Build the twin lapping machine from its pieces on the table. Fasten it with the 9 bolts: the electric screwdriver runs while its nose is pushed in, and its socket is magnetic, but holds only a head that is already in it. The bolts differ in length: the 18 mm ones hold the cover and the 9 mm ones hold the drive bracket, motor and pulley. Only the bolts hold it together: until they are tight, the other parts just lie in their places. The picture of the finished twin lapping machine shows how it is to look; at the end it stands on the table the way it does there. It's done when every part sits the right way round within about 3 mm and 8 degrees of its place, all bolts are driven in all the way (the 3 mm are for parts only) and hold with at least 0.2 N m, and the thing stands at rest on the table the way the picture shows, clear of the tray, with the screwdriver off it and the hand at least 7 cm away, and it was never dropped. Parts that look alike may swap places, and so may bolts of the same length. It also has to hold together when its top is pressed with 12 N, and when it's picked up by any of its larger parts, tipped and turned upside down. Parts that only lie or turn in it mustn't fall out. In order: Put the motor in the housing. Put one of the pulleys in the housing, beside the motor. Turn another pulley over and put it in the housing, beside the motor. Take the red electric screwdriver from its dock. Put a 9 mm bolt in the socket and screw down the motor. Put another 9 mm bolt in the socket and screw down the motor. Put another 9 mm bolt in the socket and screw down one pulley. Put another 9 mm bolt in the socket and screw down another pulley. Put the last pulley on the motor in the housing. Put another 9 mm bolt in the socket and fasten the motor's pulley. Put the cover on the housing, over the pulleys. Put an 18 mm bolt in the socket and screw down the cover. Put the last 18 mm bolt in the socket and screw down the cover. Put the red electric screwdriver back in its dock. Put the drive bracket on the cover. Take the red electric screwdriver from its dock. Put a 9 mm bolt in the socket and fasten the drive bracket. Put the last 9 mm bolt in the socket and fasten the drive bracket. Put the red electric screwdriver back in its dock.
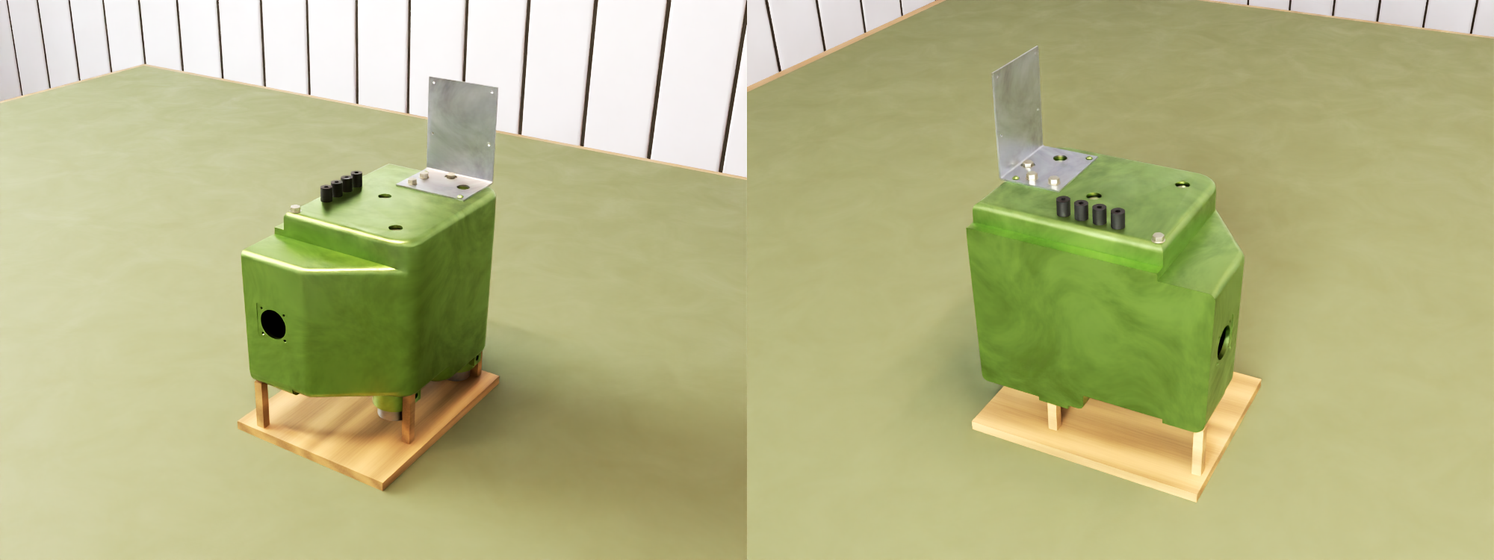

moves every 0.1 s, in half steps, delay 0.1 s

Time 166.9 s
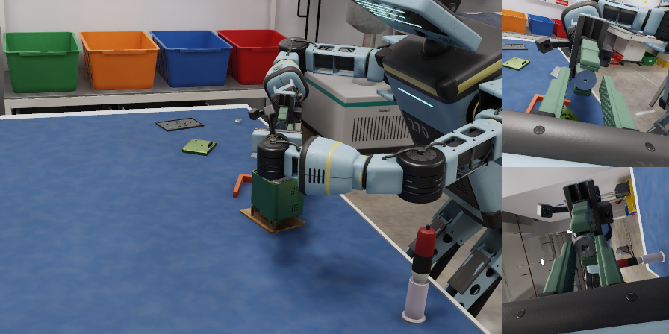C522 R526636654488500401500600500023e541621783 L526636654513499599599499487027e593632576

hold
hold
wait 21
R499500498500502500515
hold
hold
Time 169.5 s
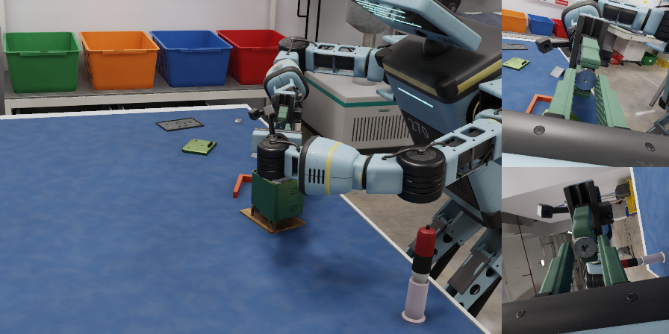C522 R526636653488500401500600500036e541620783 L526636654513499599599499487023e593632576

hold
R501500502 L499500498
R502500506 L500500493
R502498513 L501502487497500500500
R503498525503498500500 L504506475490500500500
R500500534506498498500 L509508461483500500500
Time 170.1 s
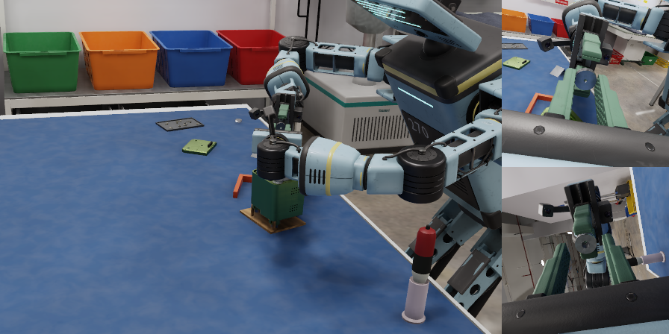C522 R526636655487500401500600500038e541620784 L526636653513500599599499487023e593632576

R498502541510500497500 L514512448476500500500
R496504545519500499500 L516514439471500501500
R494504546526500498500 L518516433467502499500
R491506546532500497500 L520516432464502499500
R487510547534500495500 L520514432463500500500
